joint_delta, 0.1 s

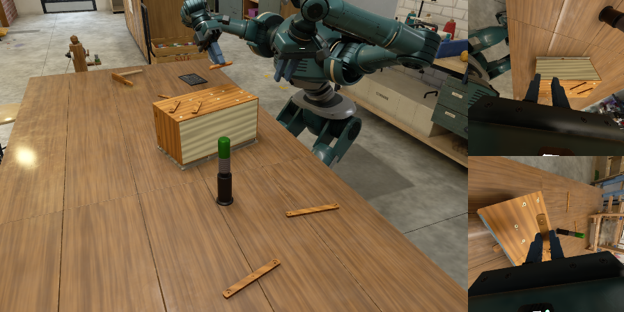R joints 106 37 -82 100 -56 65 -114, 438 -4 1034, 0 69 -73, 5 73 69, 15. L joints 135 61 -108 96 -48 95 117, 410 263 1058, 0 -38 -92, 98 -20 9, 23. Torso joints 256. Base. Camera 1064 917 1373, -51 -68 -53, -80 60 0

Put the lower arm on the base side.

R504493495495498504510486 L496503500500496502488509 B500500500
